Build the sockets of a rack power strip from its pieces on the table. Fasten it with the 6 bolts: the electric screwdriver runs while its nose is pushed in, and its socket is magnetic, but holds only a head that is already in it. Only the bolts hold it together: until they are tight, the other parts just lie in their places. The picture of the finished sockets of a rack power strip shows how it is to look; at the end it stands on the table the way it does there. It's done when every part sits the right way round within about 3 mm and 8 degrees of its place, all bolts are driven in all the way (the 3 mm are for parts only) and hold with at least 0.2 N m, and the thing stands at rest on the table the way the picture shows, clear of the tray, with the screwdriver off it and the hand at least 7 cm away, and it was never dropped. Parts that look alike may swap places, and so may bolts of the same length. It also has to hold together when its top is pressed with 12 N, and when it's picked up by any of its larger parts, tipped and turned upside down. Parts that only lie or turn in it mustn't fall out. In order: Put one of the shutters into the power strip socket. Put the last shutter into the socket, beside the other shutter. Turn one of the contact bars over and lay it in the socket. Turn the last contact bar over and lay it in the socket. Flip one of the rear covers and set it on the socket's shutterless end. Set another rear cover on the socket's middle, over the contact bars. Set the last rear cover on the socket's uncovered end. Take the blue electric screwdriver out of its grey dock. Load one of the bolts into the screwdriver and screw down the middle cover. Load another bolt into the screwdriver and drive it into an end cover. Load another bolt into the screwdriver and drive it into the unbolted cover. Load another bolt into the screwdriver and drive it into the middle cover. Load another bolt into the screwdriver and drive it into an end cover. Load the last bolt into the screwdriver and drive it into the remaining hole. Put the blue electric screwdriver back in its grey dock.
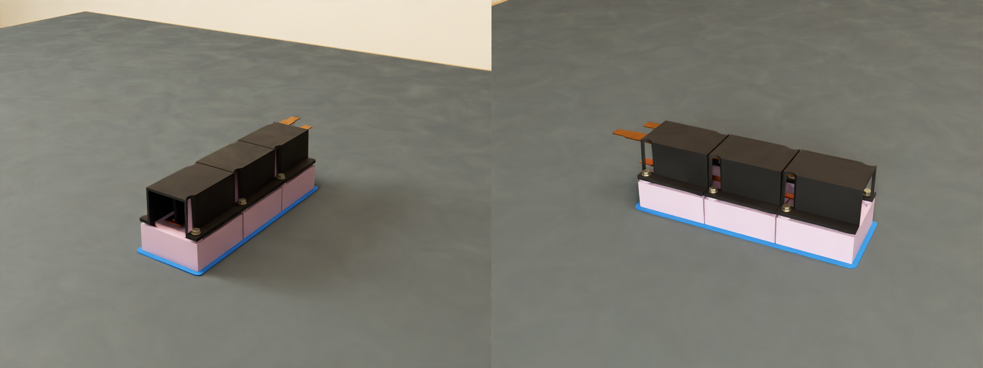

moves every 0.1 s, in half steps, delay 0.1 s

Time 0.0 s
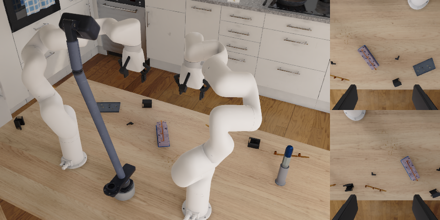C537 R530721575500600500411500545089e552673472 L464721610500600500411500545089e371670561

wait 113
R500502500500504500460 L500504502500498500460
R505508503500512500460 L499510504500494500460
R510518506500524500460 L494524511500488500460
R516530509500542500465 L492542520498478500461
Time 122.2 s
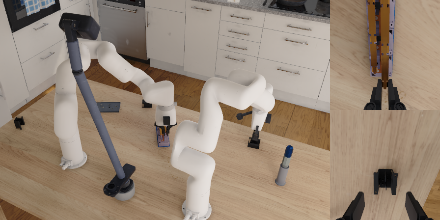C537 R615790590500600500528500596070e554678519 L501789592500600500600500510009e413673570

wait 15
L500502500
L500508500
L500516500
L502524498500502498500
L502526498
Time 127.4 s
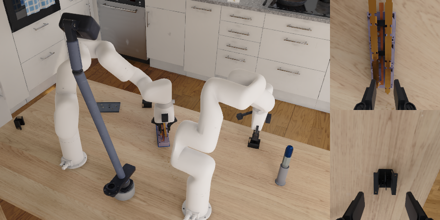C537 R615790590500600500528500596070e554678519 L499790603501600501600499509040e413674573

L491506559
L490508549
L494514528
L499516515500500500500
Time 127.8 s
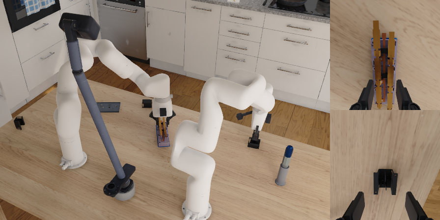C537 R615790590500600500528500596070e554678519 L497792613501600501600499509040e415675576

L499518504e514506497
L500512500
hold
hold
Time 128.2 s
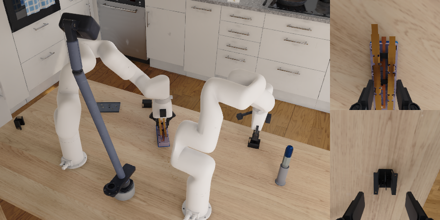C537 R615790590500600500528500596070e554678519 L497795614501600500600499509040e417676575

L500502498
hold
hold
hold
hold
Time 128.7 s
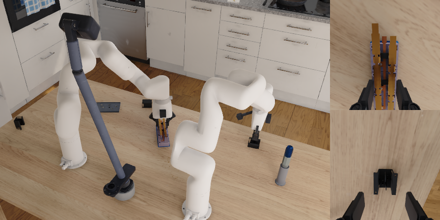C537 R615790590500600500528500596070e554678519 L497795614501600501600499509040e417676575

hold
hold
hold
hold
hold
hold
hold
hold
hold
hold
hold
L498500500
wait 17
L500500500500500500494
hold
hold
L500500500500500500504
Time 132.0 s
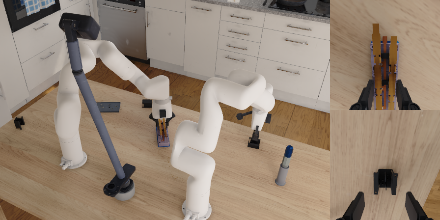C537 R615790590500600500528500596070e554678519 L496795614501600501600499509037e417676575

L500500500500500500507
hold
hold
hold
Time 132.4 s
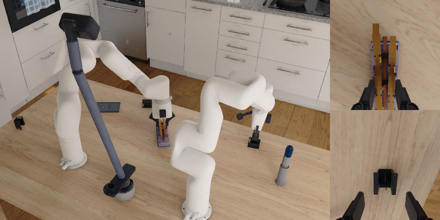C537 R615790590500600500528500596070e554678519 L496795614501600501600499509040e417676575

hold
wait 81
R500506500 L500496500
R500512500500502500500 L500488500
R500526498e500508516 L502474500
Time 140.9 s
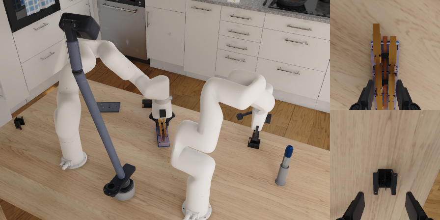C537 R615791590500600500529500596070e555678520 L496794614501600501600499509040e416675575

R502538498500504500500 L504458499
R500544498 L502446500
R502540498500504500500 L500442500
R500526502 L498454500
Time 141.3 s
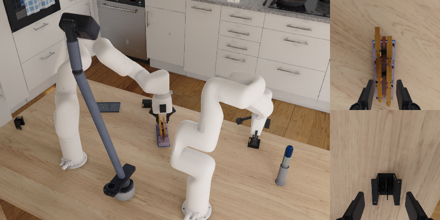C537 R615799590500600500531500595070e556681524 L497784613501600501600499509040e411673573

R500518500 L500470500
R500508500 L500486500
hold
hold
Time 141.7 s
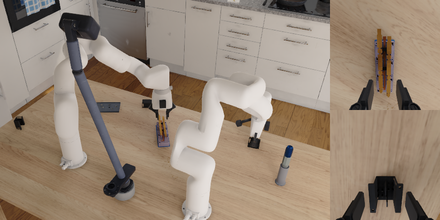C537 R615802590500600500532500595070e557682525 L497779614501600501600499509040e409672573

R500500500500500500460
R500500500500500500460
R500500500500500500460
R500500502500500500460
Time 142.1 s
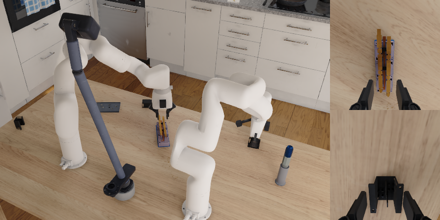C537 R615801590500600500531500595055e557682525 L497780613501600501600499509040e409672573

R500500500500500500460
R500500500500500500490
R500500500500500500490
R500500500500500500490
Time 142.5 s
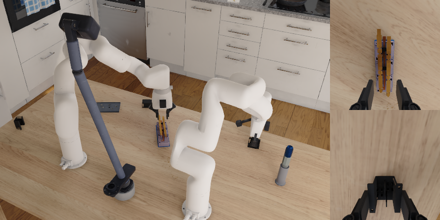C537 R615801590500600500532500595054e557682525 L497780613501600501600499509040e409672573

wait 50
L500500500500500500514
R500494500 L502498500500502498500
R500486500 L506494499496504493500
R500470502 L516486497492510483500
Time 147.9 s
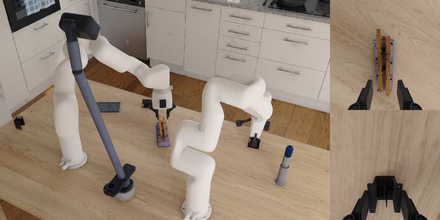C537 R615800590500600500532500595054e556681524 L497779613503600500600497507052e409672573

R500454502 L526478496488514474500
R495438503501504504500 L535468492484520463500
R484432501505510511500 L538462494481524453500
R464438502509522523500 L541460493484528446500
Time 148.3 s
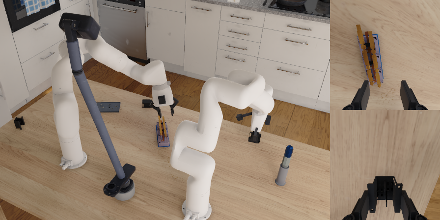C537 R614789590497600502535499594054e554678519 L504773612526596487596473495054e405671572

R446442506512534534500 L545458492486526444500
R430448509512540544500 L545458490488524445500
R424446509511544551500 L545454490489524443500
R418446510511546557500 L545452490491522441500
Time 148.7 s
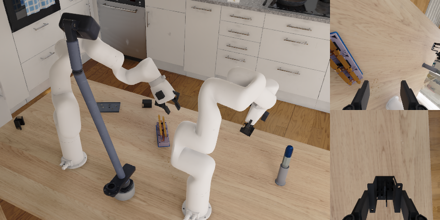C537 R601777591472595514559505581054e551674512 L513764610557577472576437483054e403671572

R418448510507544560500 L544452488491520441500
R420450509501540561500 L544454486493518440500
R420452507499538562500 L544454488495514440500
R418452508496536564500 L544456488496512437500
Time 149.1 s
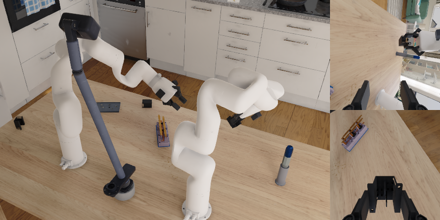C537 R584767593442576529573532561054e550673508 L522755608579547460541412478054e405672575

R422452509492534567500 L546452488498510437500
R423450511489530570500 L541456491499508441500
R422450509487526570500 L535458492499504447500
R422448507486522569500 L524470497497502460500
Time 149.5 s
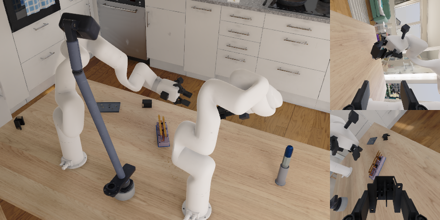C537 R567756595421546540560568541054e551673507 L531746606589512456501403476054e410674580

R424448507484518569500 L515482495498502474500
R432450507484514567500 L505490497499500486500
R438456507485508561500
R452466506490504547500
